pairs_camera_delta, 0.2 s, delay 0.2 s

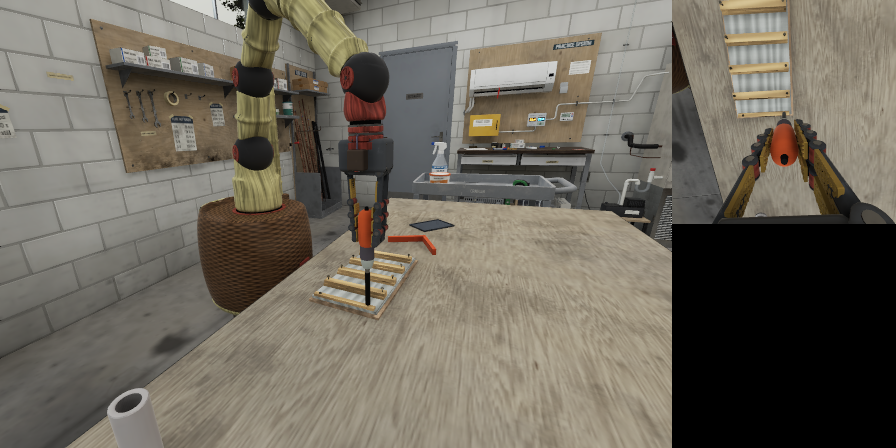R 61 17 599, 4 95 29, 87 11 -48, 34. Base. Camera 1141, -3 -95 -29

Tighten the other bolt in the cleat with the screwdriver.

position x=+0 y=+4 z=+1 rotation rx=+0.1 ry=+0.0 rz=-0.1 grip=-34 | base forward=+0 left=+0 turn_left=+0.0
